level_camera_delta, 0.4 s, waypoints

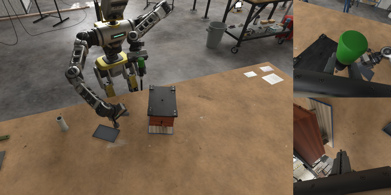R -120 845 702, 50 73 47, -72 65 -25, 2. L -27 600 799, 25 61 -75, -95 0 -32, 29. Base. Camera 960, 0 71 71, 100 0 0

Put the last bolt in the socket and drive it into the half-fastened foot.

R517483522484463452501 L500499500500500500471 B500500500
